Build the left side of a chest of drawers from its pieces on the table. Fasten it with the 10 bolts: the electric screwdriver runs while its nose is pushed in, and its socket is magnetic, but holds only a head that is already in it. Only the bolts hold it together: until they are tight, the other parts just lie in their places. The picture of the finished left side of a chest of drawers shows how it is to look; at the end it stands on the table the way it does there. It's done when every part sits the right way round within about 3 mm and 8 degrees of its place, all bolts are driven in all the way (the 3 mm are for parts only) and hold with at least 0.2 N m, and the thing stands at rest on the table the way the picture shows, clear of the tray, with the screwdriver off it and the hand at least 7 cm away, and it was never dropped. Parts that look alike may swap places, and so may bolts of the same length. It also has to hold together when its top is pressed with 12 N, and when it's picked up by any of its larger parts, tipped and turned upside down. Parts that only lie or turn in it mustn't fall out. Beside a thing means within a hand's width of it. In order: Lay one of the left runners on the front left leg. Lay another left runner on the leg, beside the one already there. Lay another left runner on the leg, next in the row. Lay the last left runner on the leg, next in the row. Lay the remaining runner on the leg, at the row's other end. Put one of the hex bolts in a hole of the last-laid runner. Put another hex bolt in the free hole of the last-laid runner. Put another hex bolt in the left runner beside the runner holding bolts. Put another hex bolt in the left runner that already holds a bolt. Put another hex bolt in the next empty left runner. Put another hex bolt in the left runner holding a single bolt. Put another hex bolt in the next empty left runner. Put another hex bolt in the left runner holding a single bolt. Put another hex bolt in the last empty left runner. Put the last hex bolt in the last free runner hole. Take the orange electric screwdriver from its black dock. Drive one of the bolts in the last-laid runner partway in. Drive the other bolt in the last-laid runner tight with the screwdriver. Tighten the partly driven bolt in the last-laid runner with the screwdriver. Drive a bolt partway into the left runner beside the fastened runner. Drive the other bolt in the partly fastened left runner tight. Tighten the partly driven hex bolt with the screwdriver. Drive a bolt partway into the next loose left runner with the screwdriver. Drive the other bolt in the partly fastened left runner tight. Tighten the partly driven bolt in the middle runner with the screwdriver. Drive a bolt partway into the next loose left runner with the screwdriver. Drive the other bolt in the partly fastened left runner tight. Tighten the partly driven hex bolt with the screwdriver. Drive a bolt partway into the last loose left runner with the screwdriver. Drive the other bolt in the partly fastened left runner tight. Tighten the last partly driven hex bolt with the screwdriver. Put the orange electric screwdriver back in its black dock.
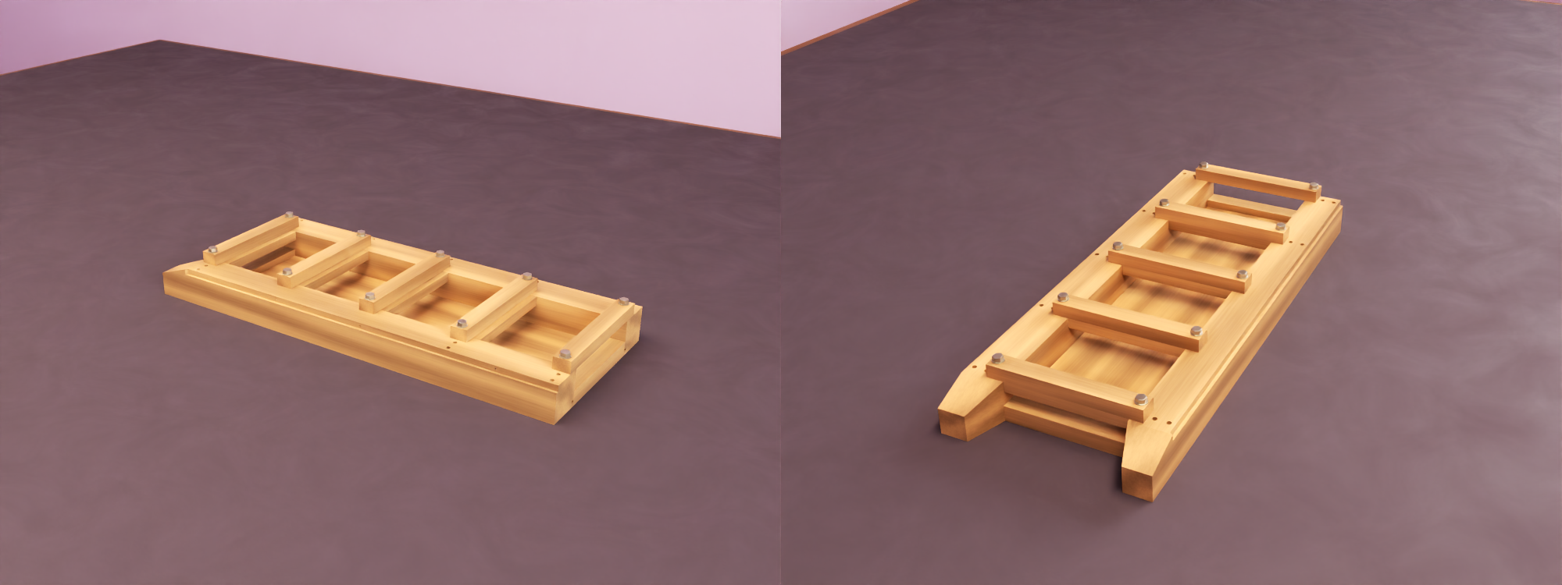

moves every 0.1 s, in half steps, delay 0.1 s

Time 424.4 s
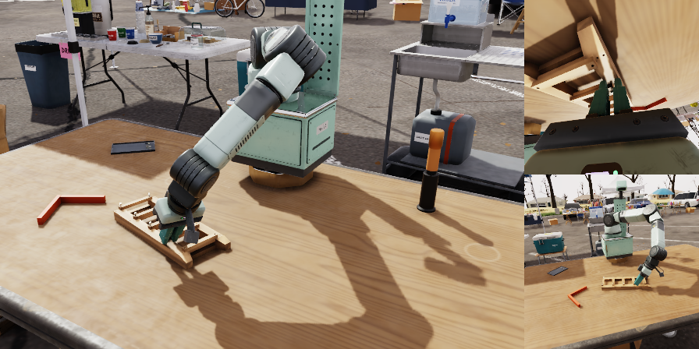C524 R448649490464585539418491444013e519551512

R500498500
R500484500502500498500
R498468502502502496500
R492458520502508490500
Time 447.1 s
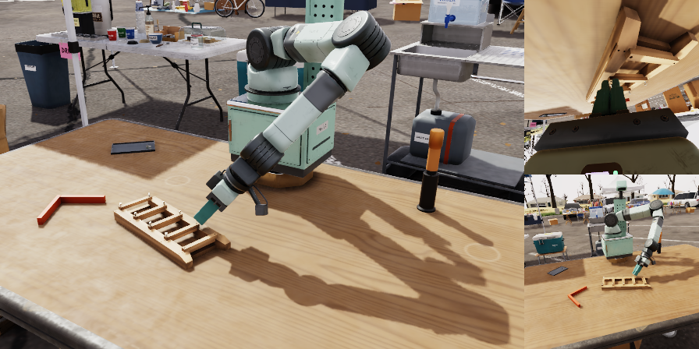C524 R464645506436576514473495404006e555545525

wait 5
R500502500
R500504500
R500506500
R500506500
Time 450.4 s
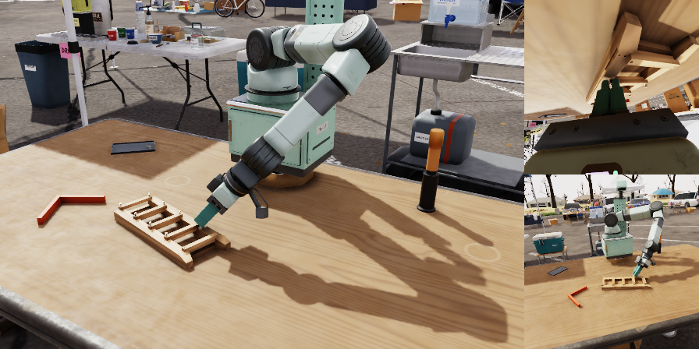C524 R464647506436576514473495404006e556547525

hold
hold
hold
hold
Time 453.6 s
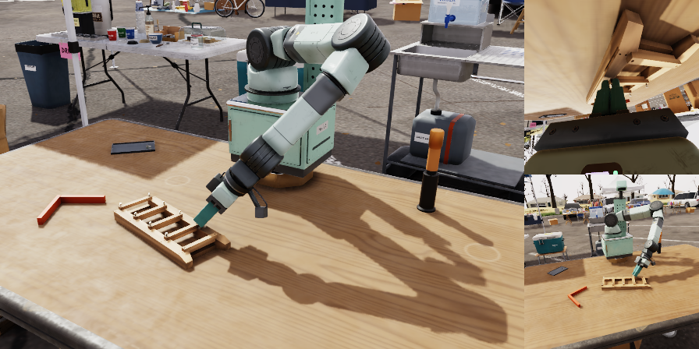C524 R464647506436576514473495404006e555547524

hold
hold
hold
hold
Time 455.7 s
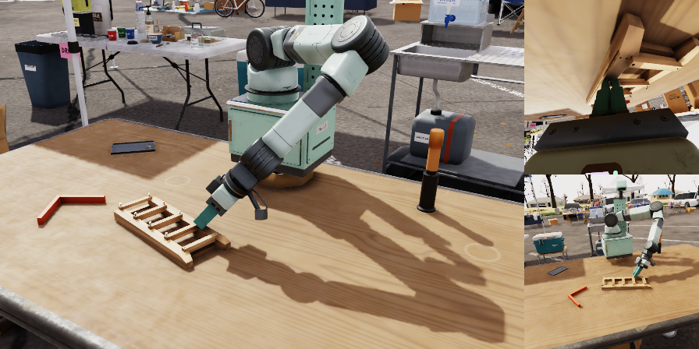C524 R464648506436576514473495404006e555548524

hold
hold
hold
hold
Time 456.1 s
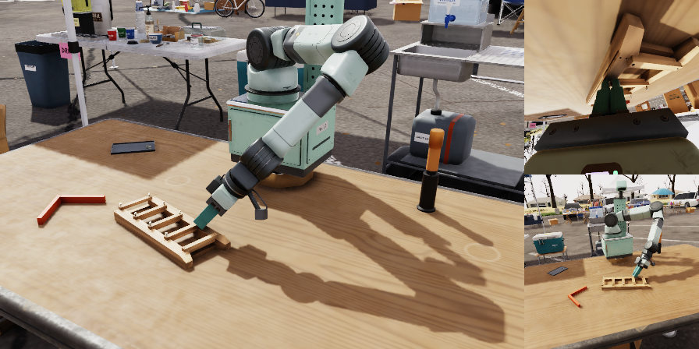C524 R464648506436576514473495404006e555548524

R500500500500500500514
R500500500500500500507
hold
hold
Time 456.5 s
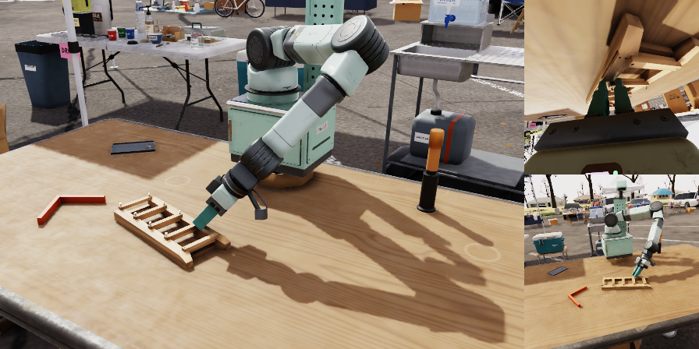C524 R464648506436576514473495404020e555548524

hold
hold
hold
hold
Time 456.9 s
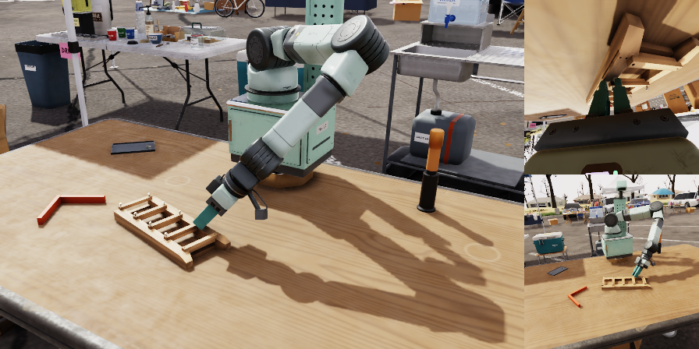C524 R464648506436576514473495404013e555548524

hold
hold
hold
hold
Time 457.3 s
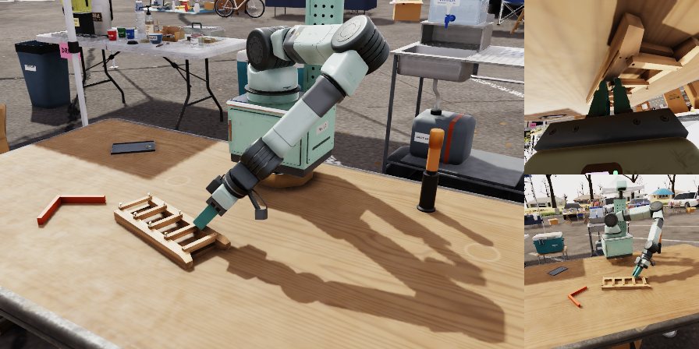C524 R464648506436576514473495404013e555548524

hold
hold
hold
hold
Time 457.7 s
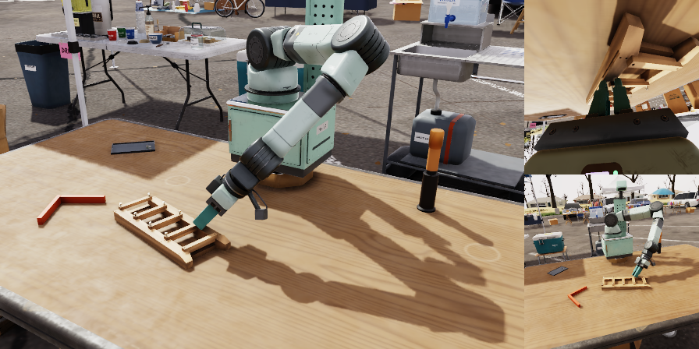C524 R464648506436576514473495404013e555548524

hold
hold
hold
hold
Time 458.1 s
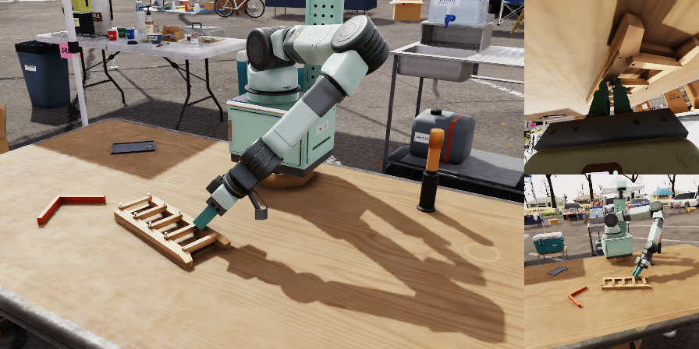C524 R464648506436576514473495404013e555548524

hold
hold
hold
hold
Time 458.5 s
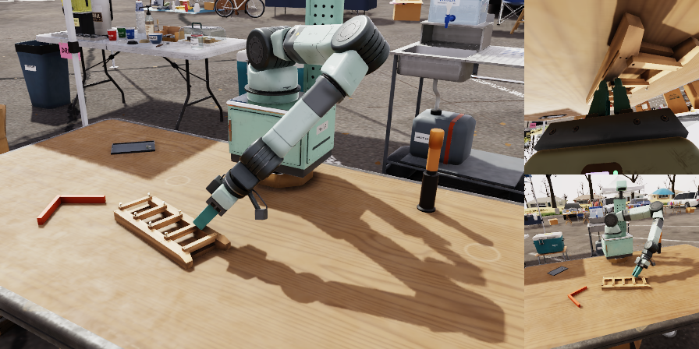C524 R464648506436576514473495404013e555548524

hold
hold
hold
hold
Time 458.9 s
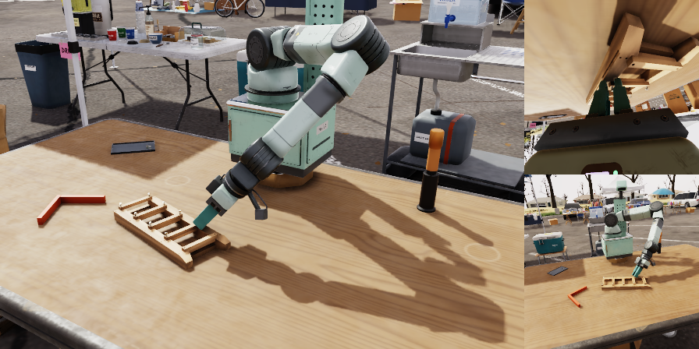C524 R464648506436576514473495404013e555548524

hold
hold
hold
hold
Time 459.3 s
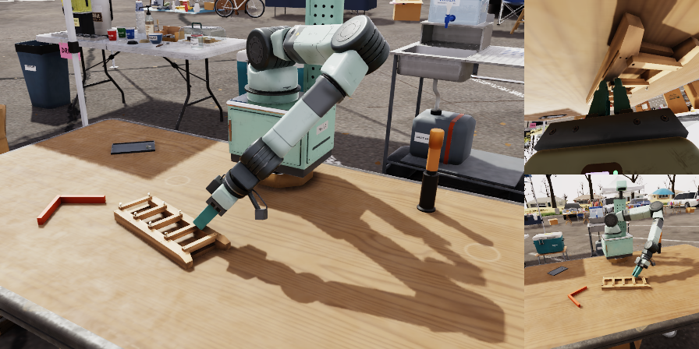C524 R464648506436576514473495404013e555548524

hold
hold
hold
hold
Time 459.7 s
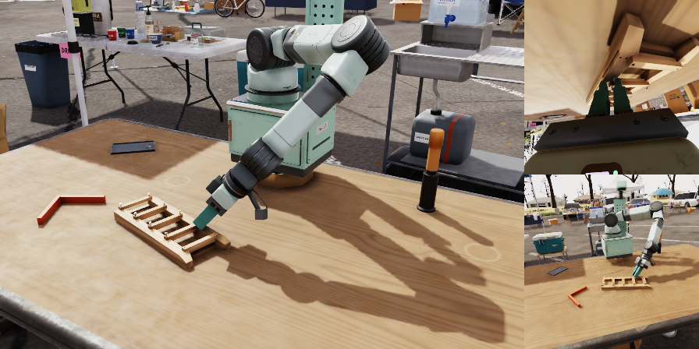C524 R464648506436576514473495404013e555548524

hold
hold
hold
hold
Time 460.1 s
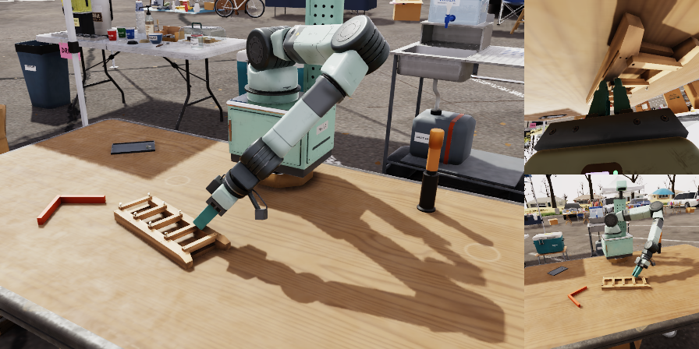C524 R464648506436576514473495404013e555548524

hold
hold
hold
hold
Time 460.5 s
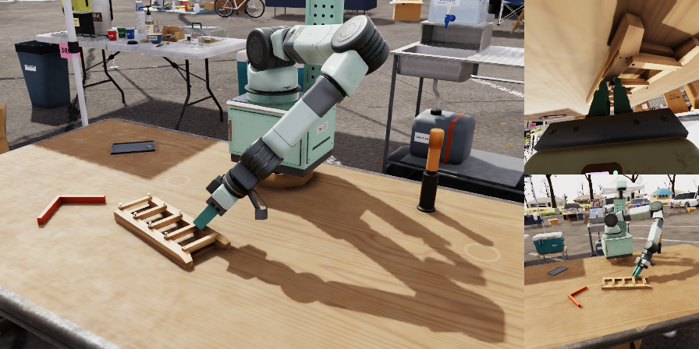C524 R464648506436576514473495404013e555548524

hold
hold
hold
hold
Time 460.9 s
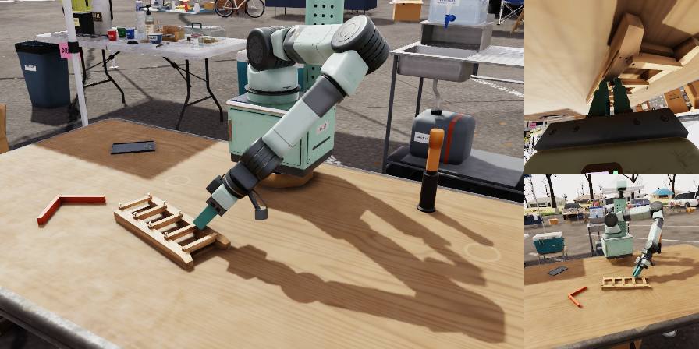C524 R464648506436576514473495404013e555548524

hold
hold
hold
hold
hold
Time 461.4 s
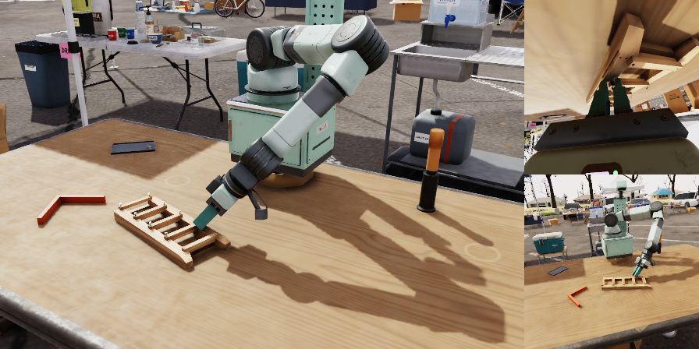C524 R464648506436576514473495404013e555548524

hold
hold
hold
hold
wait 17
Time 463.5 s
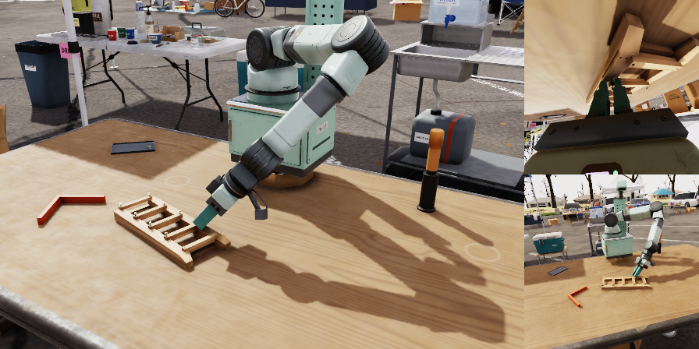C524 R464648506436576514473495404013e555548524

hold
hold
hold
hold
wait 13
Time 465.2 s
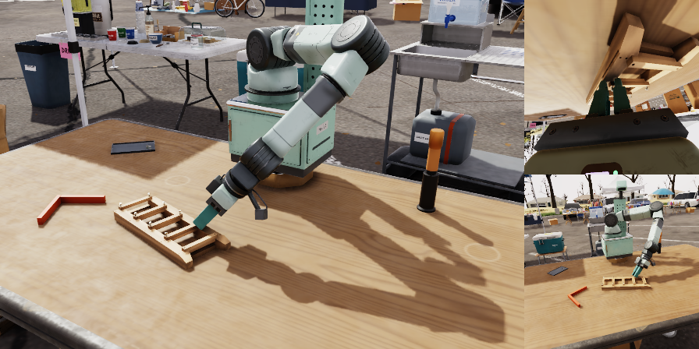C524 R464648506436576514473495404013e555548524

hold
hold
hold
hold
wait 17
